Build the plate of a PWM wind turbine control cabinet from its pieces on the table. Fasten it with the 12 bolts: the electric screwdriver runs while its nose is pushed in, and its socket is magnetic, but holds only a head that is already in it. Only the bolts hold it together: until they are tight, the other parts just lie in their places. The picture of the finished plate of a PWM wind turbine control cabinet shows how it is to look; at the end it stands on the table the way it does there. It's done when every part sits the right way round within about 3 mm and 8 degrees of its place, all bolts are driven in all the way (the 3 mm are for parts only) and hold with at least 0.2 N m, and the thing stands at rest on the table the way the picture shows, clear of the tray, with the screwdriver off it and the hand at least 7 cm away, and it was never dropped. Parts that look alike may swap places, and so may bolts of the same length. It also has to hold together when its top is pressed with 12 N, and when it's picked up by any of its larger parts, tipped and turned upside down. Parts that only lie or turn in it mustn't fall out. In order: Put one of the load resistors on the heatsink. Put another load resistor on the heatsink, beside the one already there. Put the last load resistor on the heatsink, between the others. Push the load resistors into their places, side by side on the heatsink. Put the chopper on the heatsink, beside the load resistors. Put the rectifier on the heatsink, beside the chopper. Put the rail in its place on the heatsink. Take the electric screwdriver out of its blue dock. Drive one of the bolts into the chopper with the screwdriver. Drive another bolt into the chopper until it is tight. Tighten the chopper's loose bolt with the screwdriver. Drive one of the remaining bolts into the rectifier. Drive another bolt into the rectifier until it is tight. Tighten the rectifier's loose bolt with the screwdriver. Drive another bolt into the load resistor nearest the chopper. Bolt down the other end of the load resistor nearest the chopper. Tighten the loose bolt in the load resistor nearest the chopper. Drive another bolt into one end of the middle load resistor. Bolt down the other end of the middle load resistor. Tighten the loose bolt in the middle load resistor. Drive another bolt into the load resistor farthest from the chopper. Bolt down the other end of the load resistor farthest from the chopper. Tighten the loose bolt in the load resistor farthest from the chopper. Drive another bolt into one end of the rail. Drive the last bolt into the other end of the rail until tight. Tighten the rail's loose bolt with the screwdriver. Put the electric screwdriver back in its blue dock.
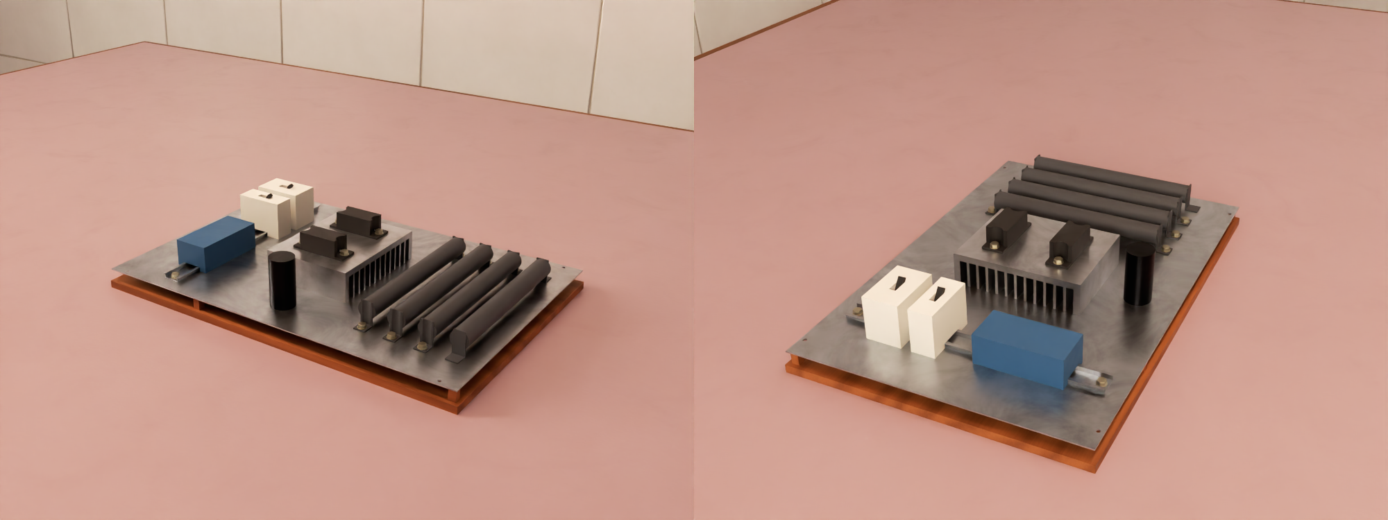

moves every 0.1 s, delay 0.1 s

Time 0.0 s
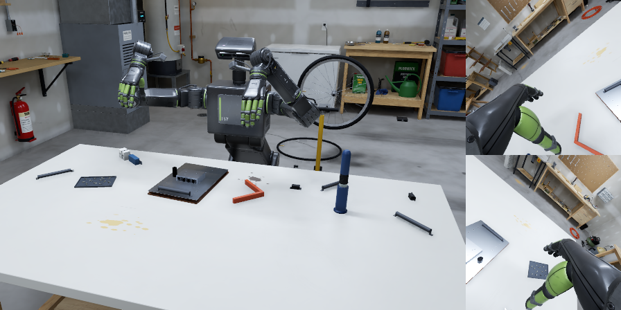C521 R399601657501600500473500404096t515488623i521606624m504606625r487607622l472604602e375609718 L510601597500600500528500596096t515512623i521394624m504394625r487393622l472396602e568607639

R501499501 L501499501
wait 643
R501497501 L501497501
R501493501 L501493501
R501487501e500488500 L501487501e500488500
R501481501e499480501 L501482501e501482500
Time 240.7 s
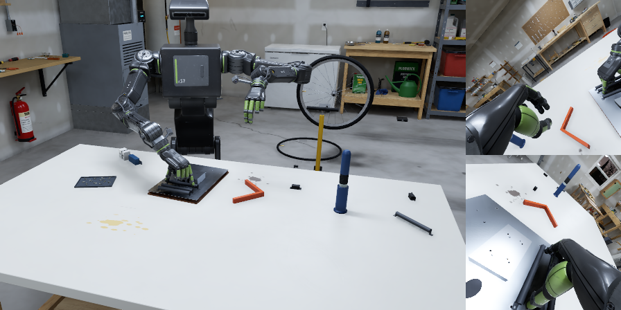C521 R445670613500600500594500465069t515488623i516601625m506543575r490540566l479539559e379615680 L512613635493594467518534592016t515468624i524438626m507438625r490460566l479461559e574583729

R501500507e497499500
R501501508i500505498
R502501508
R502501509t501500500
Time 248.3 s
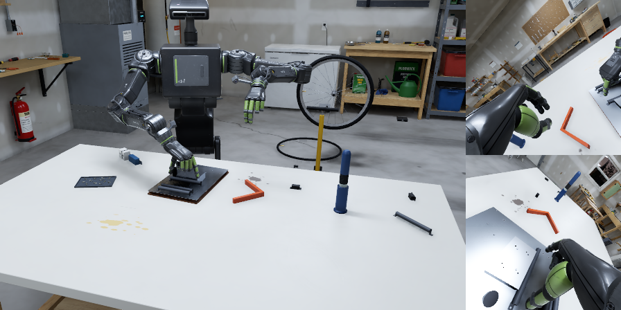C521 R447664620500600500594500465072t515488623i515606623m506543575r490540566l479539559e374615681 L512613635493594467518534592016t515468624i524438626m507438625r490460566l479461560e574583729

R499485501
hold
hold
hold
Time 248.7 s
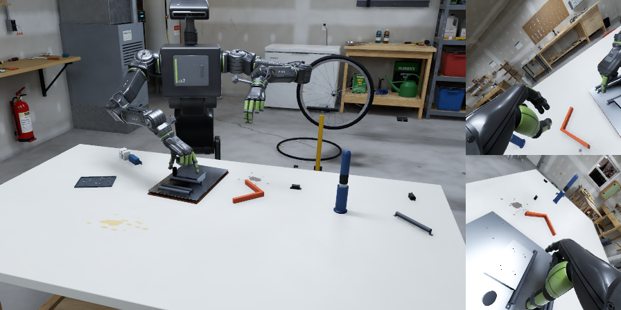C521 R447659620500600500594500465072t515488623i515606623m506543575r490540566l479539559e373613680 L512613635493594467518534592016t515468624i524438626m507438625r490460566l479461560e574583729

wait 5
B501504499
B502509497
B503515495
B503521494
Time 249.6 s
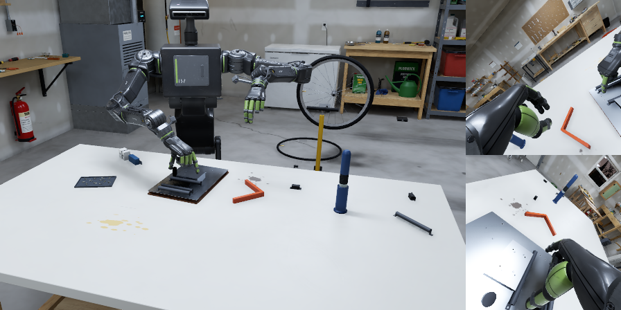C521 R448659620500600500594500465072t515488623i515606623m506543575r490540566l479539559e374613680 L513613635493594467518534592016t515468624i524438626m507438625r490460566l479461560e576583728

B504526492
B506531491
B507535489
B507540488
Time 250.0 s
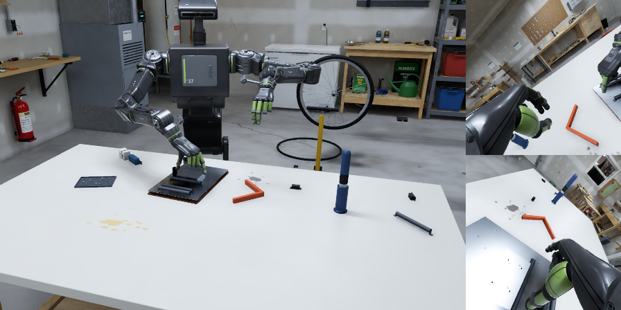C521 R456659619500600500593500463072t515488623i515606623m506543575r490540566l479539559e383613681 L521613632492594467520534592016t515468624i524438626m507438625r490460566l479461560e586583724

R500499500 B508544486
B509548485
B510551484
B510555483
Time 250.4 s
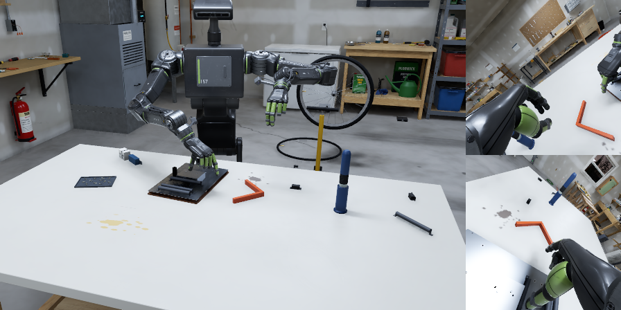C521 R469659616500600500591500459072t515488623i515606623m506543575r490540566l479539559e399613681 L535613626491594467524534591016t515468624i524438626m507438625r490460566l479461560e603583715

B511558483
B512560482
B512561481
B512563481
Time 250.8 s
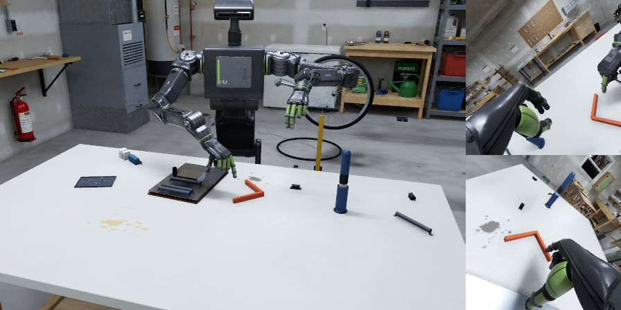C521 R487659611500600500589500454072t515488623i515606623m506543575r490540566l479539559e420613680 L553613618489594468529534590016t515468624i524438626m507438625r490460566l479461560e626583704

B512564480
B513564480
B513565480
B512564481
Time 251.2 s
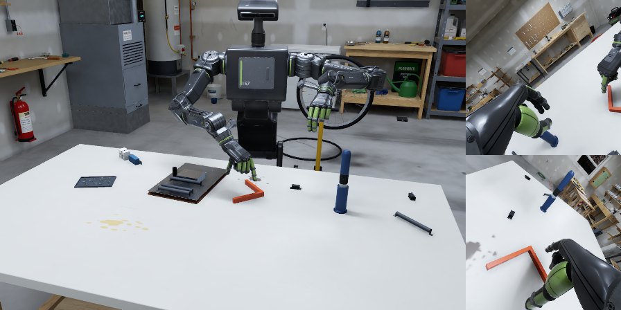C521 R506659605500600500586500449072t515488623i515606623m506543575r490540566l479539559e444613678 L572613608487594469534534588016t515468624i524438626m507438625r490460566l479461560e650583689

B512563481
B512561481
B512560481
B511557482
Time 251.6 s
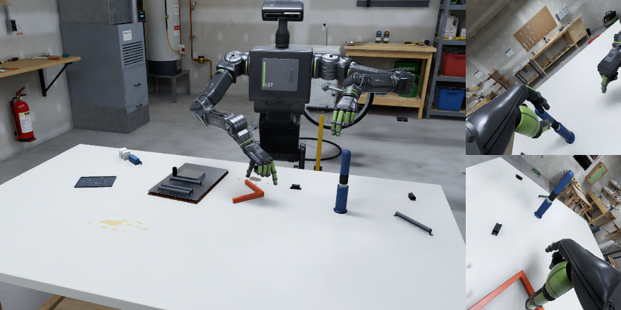C521 R524659598500600500583500444072t515488623i515606623m506543575r490540566l479539559e466613674 L591613597485594470539534586016t515468624i524438626m507438625r490460566l479461560e673583673

B510555483
B509552484
B509548485
B508544487
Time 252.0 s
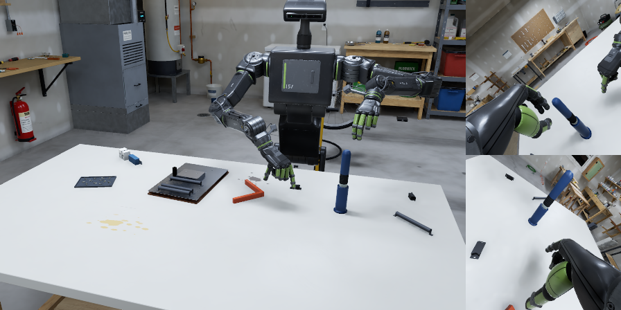C521 R540659591500600500580500440072t515488623i515606623m506543575r490540566l479539559e486613670 L607613586484594470543534583016t515468624i524438626m507438625r490460566l479461560e693583658

B507539488
B507535489
B506530491
B505526492
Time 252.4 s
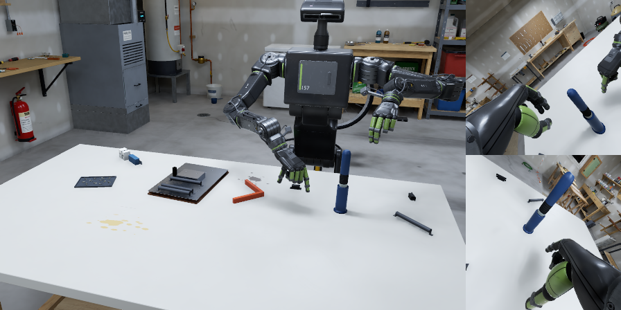C521 R551659585500600500577500437072t515488623i515606623m506543575r490540566l479539559e500613667 L618613578482594471546534582016t515468624i524438626m507438625r490460566l479461560e706583647

B504520494
B503515495
B501510497
hold
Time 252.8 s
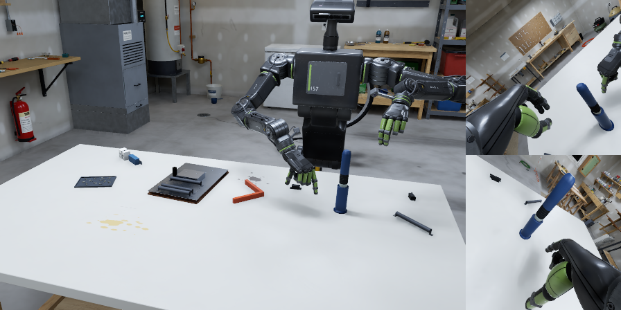C521 R557659582500600500576500435072t515488623i515606623m506543575r490540566l479539559e508613664 L623613573482594471548534581016t515468624i524438626m507438625r490460566l479461560e713583640

hold
hold
hold
hold
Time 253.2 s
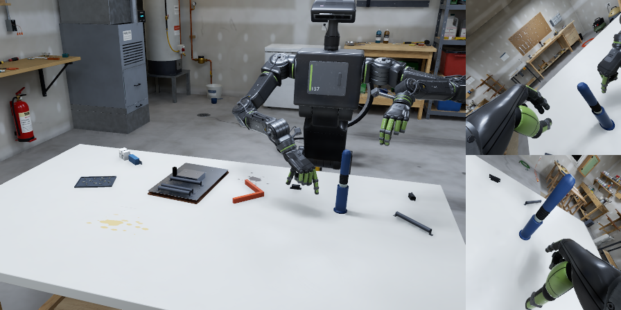C521 R558659582500600500576500435072t515488623i515606623m506543575r490540566l479539559e509613664 L624613574482594471548534581016t515468624i524438626m507438625r490460566l479461560e714583640

hold
hold
hold
hold
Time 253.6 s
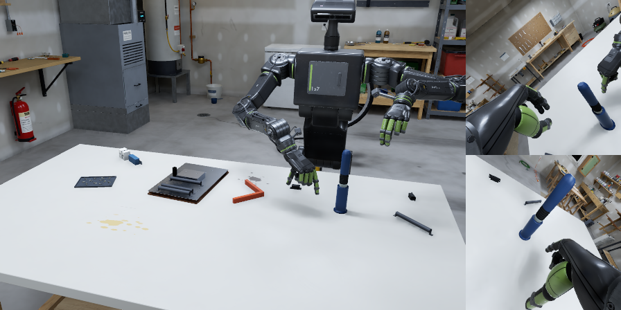C521 R558659582500600500576500435072t515488623i515606623m506543575r490540566l479539559e509613664 L624613573482594471548534581016t515468624i524438626m507438625r490460566l479461560e714583640

hold
hold
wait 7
Lt500501500m500499500
R498491502499501500500 L503505498500502499500
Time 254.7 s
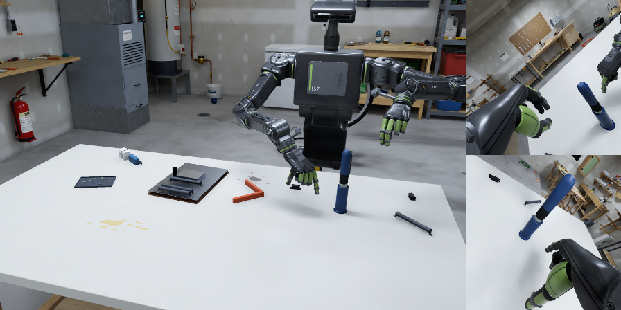C521 R558659582500600500576500435072t515488623i515606623m506543575r490540566l479539559e509613664 L624613573482594471548534581016t515468624i524438626m507438625r490460566l479461560e714583640

R495481504499502500500 L507513494501505499500t500502500i500498499m500498500
R487473507498506499500 L512522490502508498500
R479470512496510498500 L515529487503510497500t500502500i500497500m500498500
R473471516495513497500 L517534485502512497500t500502500m500498500
